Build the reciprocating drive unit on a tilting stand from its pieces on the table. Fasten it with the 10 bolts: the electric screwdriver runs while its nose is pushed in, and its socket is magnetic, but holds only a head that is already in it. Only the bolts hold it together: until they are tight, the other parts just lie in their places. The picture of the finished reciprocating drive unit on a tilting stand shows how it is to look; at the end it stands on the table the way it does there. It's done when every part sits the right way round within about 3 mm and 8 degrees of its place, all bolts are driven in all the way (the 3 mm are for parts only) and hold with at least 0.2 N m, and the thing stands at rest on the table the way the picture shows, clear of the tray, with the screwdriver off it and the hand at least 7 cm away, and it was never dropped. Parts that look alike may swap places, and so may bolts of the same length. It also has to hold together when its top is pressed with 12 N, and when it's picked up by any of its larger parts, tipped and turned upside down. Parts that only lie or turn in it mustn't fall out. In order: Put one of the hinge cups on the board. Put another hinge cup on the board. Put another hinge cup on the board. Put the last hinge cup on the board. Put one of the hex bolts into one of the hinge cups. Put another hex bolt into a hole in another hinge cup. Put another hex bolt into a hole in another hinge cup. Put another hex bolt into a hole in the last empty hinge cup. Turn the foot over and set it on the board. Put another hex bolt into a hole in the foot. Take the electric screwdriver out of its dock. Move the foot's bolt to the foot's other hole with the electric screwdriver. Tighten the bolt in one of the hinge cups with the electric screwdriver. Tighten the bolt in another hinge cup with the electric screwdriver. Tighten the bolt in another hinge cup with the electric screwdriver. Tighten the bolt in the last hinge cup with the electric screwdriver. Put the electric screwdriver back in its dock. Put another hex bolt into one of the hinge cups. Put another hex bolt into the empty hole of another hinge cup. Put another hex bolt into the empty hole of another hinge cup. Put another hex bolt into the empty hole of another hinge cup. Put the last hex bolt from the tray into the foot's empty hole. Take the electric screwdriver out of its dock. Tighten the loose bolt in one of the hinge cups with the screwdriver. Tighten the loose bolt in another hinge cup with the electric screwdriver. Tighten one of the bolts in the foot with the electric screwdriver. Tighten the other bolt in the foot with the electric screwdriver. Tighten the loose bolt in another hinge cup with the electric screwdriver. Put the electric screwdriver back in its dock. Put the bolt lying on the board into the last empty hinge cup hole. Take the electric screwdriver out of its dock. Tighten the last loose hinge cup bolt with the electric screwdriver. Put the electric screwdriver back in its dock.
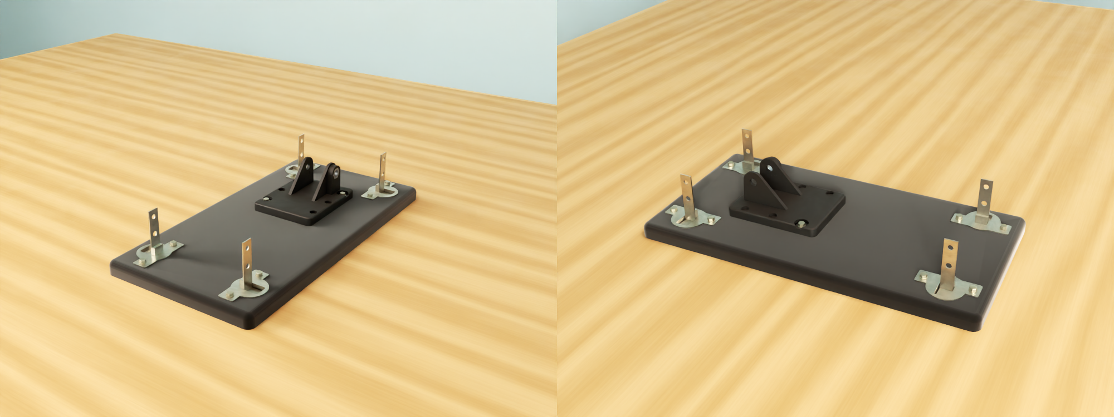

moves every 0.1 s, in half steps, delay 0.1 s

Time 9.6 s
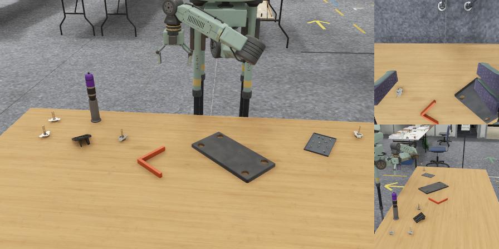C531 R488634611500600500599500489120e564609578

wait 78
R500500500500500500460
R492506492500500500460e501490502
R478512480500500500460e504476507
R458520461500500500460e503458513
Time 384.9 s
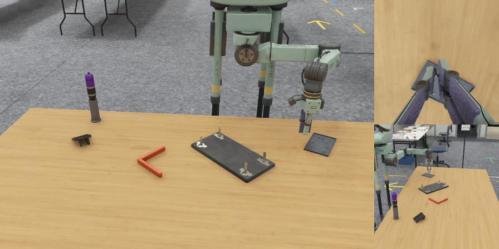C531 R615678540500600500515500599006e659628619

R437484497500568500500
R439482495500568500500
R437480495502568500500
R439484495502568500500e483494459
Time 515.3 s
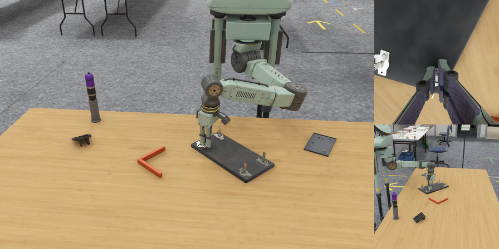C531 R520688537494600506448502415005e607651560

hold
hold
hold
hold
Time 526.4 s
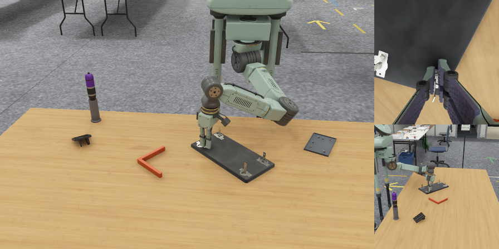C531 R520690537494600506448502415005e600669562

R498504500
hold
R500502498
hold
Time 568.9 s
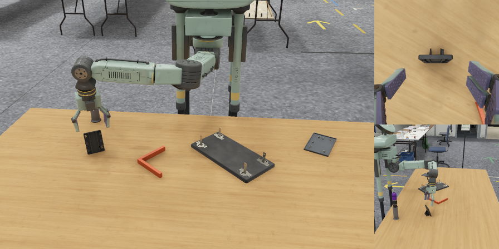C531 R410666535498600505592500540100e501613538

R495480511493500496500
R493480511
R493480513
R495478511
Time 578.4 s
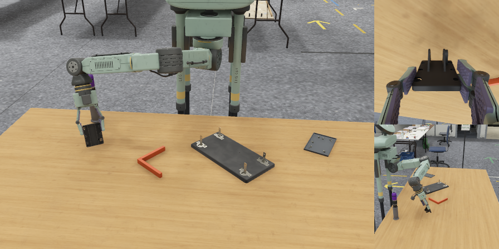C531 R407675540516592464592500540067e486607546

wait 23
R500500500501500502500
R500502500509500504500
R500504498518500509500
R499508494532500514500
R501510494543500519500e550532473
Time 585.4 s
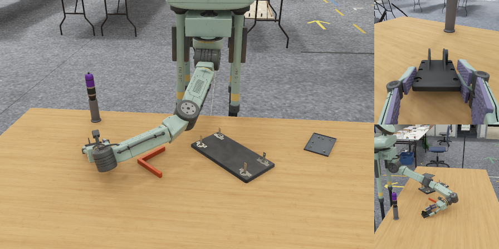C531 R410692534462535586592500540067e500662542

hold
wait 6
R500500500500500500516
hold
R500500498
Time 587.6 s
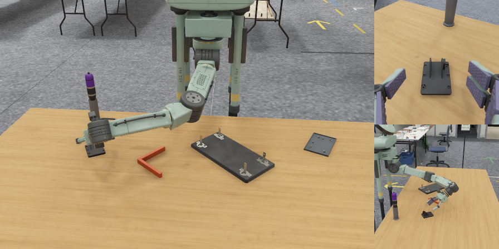C531 R411678531472570566592500540100e506644536

R496480507437500472500e506412493
R498478508437500472500
R498478510439500473500
R496478509439500473500
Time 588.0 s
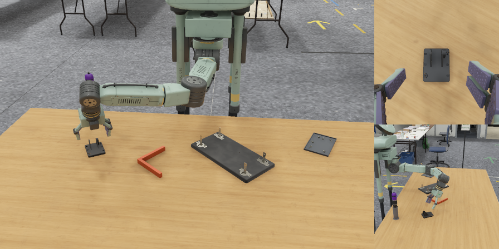C531 R411674532486593533592500540100e505627535

R496476509450500477500
R498474508465500485500e476442515
R498476508482500491500
R496478507493500496500
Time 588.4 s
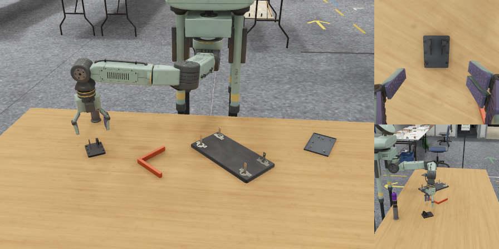C531 R410669534499600501592500540100e500615538

R494478509
R493476511
R495478511
R496482509
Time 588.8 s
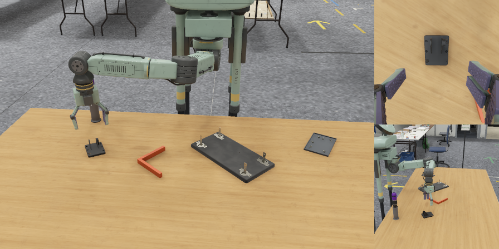C531 R409665536500600500592500540100e498613539

R499490506
R499496504
R500498502
hold
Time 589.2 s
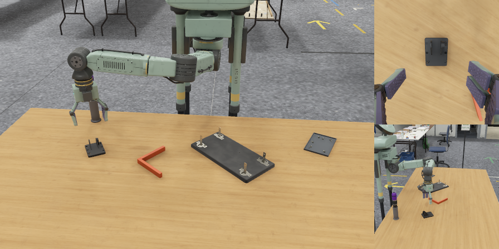C531 R408663537500600500592500540100e498612539

R500500500
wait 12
R498504501500500500460
R495516505500500500460
R487536509500500500460
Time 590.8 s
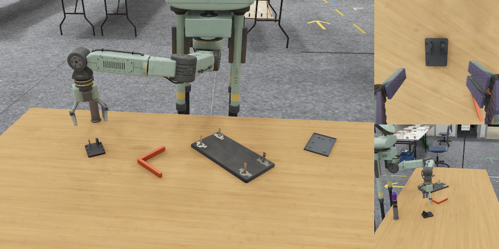C531 R408665538500600500592500540089e498613539

R480562516498500500460e484524500
R477576519498500500460
R479570518498500501460
R483550510500500502460
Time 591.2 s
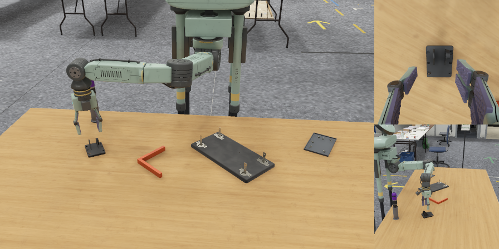C531 R404677541500600499592500540057e494619539

R490528506500500500460
R496512501
hold
hold
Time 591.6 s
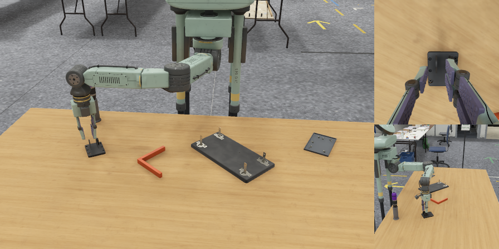C531 R403681542500600499592500540016e493621540

hold
hold
hold
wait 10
R500506500
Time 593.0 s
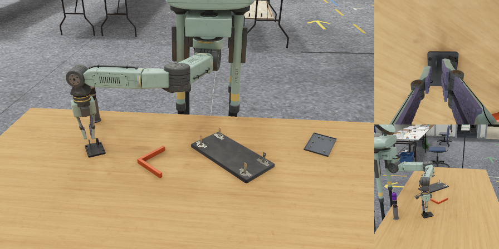C531 R403681542500600499592500540017e493621540

R500516500
R500528498501500502500e505508497
R500538498
R500536498
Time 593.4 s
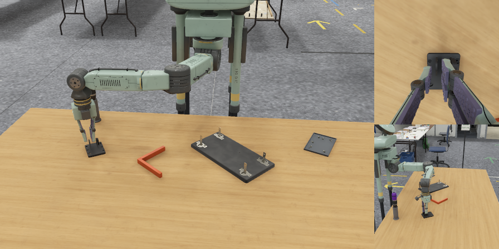C531 R403687542499600500592501540017e493623539

R500530500
R500518500
R500508500
hold
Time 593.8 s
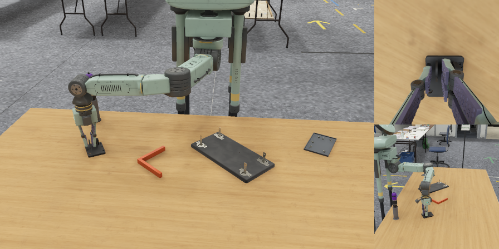C531 R403691541499600500592501540017e493626539

R500500500500500500483
hold
hold
hold
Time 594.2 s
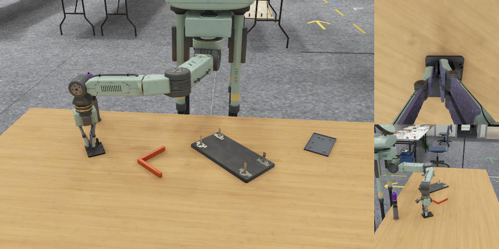C531 R403691541499600500592501540003e493626539

hold
hold
hold
hold
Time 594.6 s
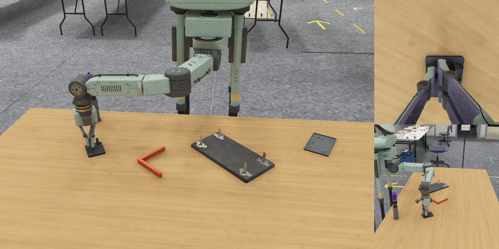C531 R403691541499600500592501540002e493626539

hold
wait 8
R500498500
R500488502
R500476502
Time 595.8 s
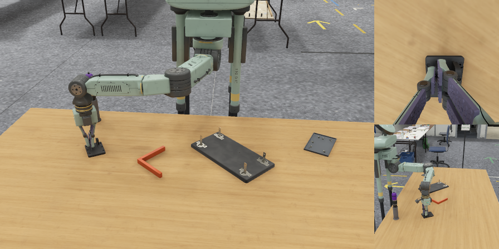C531 R403690542499600500592501540002e493625539

R498466501
R498464500
R500472498
R500480498
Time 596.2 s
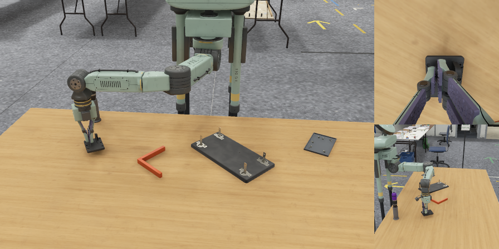C531 R402684542499600500592501540002e493622539

hold
hold
hold
hold
hold
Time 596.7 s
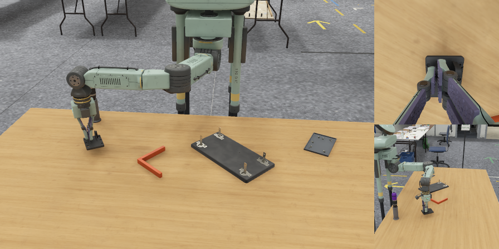C531 R402682542499600500592501540002e493622539

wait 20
R513500499500506500500e513492497
R530500497500516500500
R558498492500530500500
R583494488500544500500
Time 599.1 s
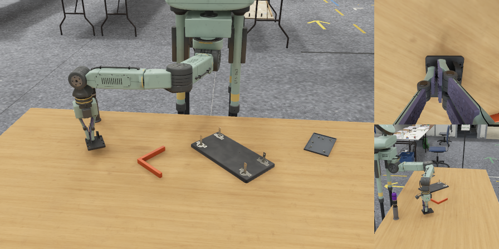C531 R408682541499600500595501530002e499621538

R605496485500554500500e604496478
R609498486500556498500
R609500484500558498500
R610502482500558498500e606506497
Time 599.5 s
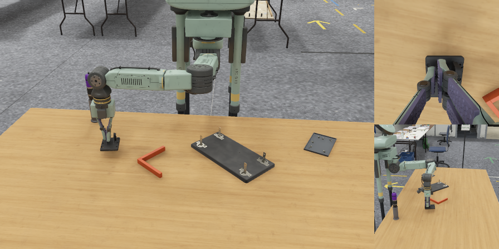C531 R430681537498600499600502491002e521621534

R611502478500558498500
R609498477500558498500e602502511
R611498478500560498500
R612498480500560498500
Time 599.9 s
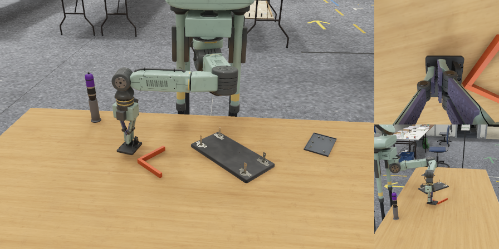C531 R449682533498600500590502456002e543623535

R610498482500558498500e600506529
R605498483500556498500
R605498485500558498500
R605498485500558498500
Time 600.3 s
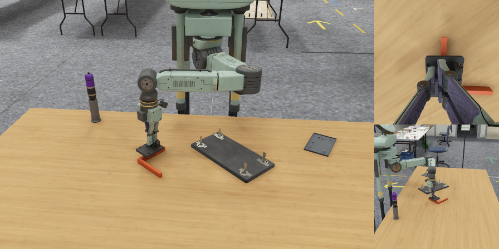C531 R474681529499600500561501420002e564625542

R607496483499558498500e588506553
R609494484499556498500
R613494483500558498500
R613496483500558498500e576510566
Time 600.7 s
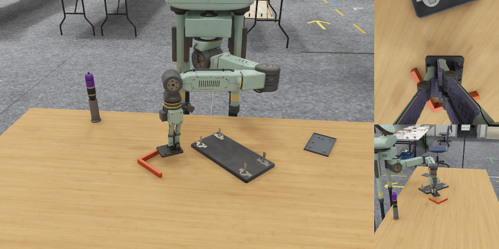C531 R496680525499600500524500403002e582627554

R612500482500558498500
R607500483499558498500e562508567
R605502483500558500500
R608504481500558500500e552510566
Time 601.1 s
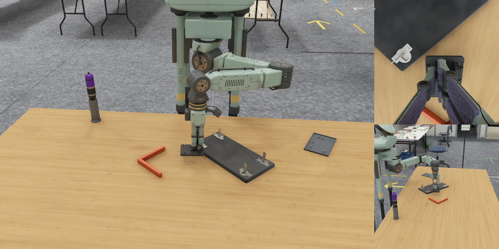C531 R516680522500600500488500401002e596630568

R608504481500558498500
R610500482499558498500
R609500484499558498500
R608494481498558500500e529502557
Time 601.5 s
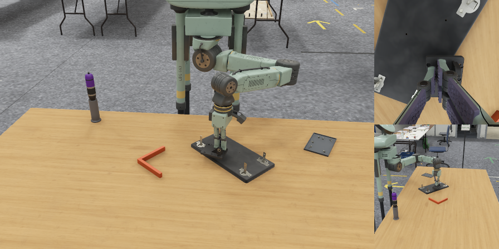C531 R541680518499600500446500416002e605633581

R595500484500550498500
R570510491500536498500
R540522495499522498500
R517530498
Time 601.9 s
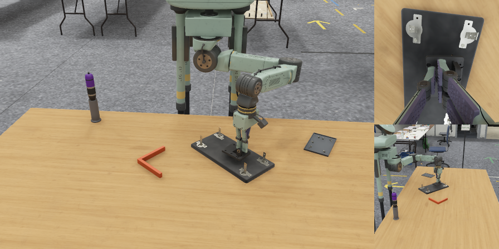C531 R556682515500600500425500434002e608634588

R502526500500502500500
R498514501
hold
hold
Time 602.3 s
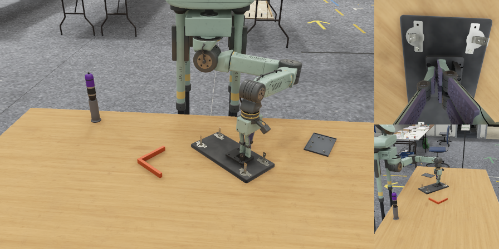C531 R557686515500600500424500435002e608636589

R500500500
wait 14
R502502500
R502504500
R502506500
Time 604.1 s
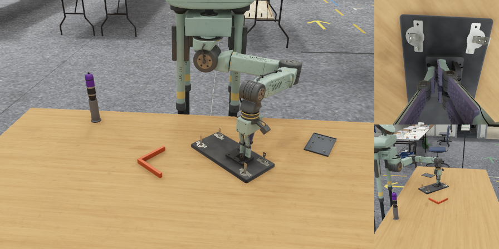C531 R557686515500600500424500435002e608636589

R500506500
R500506500
R500506500
hold
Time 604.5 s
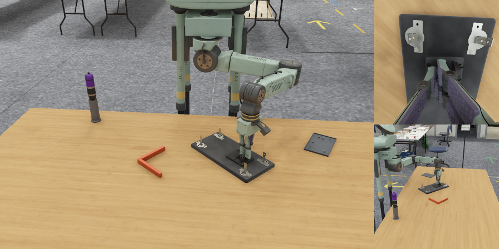C531 R557687515500600500424500435002e608637589

R500502500
hold
hold
hold
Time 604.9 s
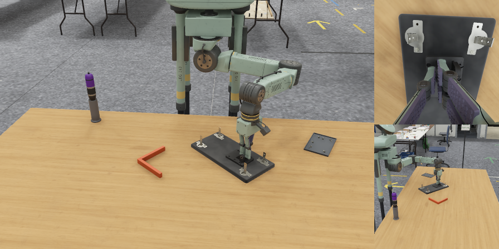C531 R557687515500600500424500435002e608637589

hold
hold
hold
hold
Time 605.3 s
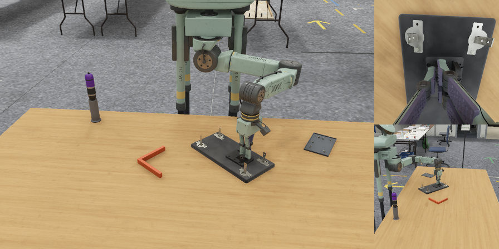C531 R557687515500600500424500435002e608637589

hold
hold
hold
hold
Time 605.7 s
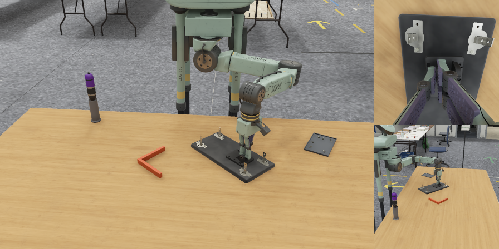C531 R557687515500600500424500435002e608637589

hold
hold
hold
hold
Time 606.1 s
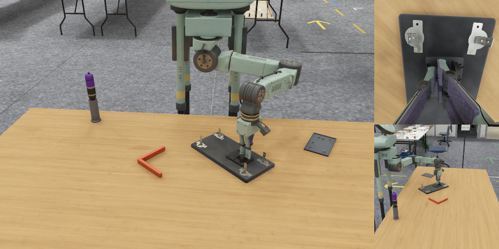C531 R557687515500600500424500435002e608637589

hold
hold
hold
hold
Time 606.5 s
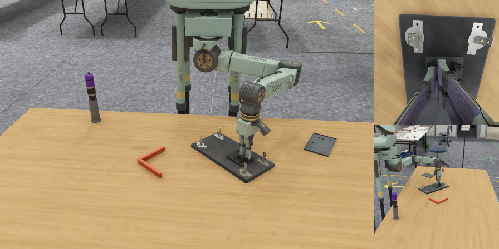C531 R557687515500600500424500435002e608637589

hold
hold
hold
hold
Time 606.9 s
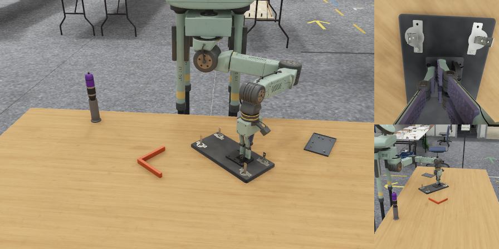C531 R557687515500600500424500435002e608637589

hold
hold
hold
hold
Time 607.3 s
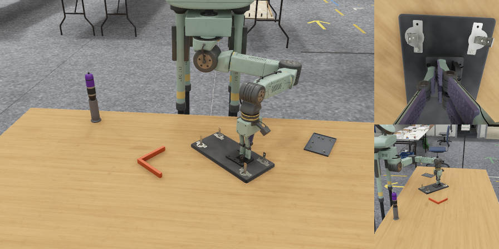C531 R557687515500600500424500435002e608637589

hold
hold
hold
hold
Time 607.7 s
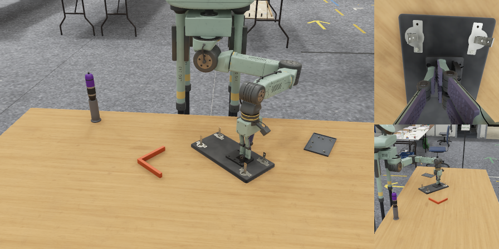C531 R557687515500600500424500435002e608637589

hold
hold
hold
hold
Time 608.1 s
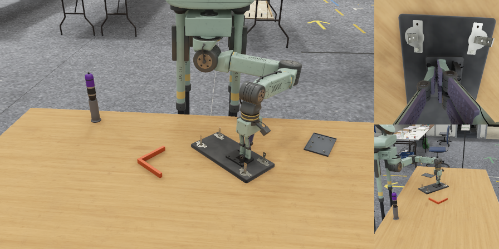C531 R557687515500600500424500435002e608637589

hold
hold
hold
hold
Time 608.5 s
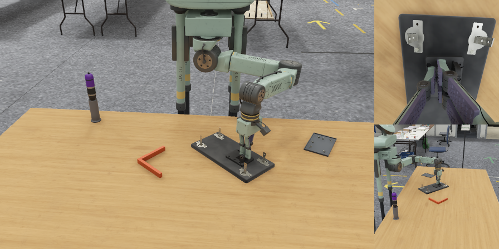C531 R557687515500600500424500435002e608637589

hold
hold
hold
hold
